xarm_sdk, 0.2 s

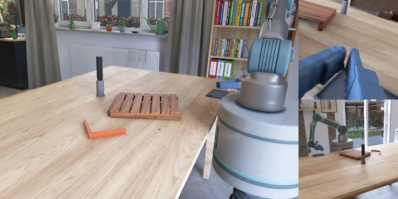R 229 -389 68, 91 38 -18, 37 -93 -5, 6. Base. Camera 67 942 405, 37 -87 -32, -92 -40 3
arm.set_servo_cartesian([229.4, -388.9, 68.5, -166.0, -79.3, 8.2])
arm.set_gripper_position(55)
base.move(0.0, 0.0, 0.0)

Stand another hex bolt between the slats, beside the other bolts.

arm.set_servo_cartesian([240.2, -364.7, 85.8, -172.2, -77.6, 20.3])
arm.set_gripper_position(68)
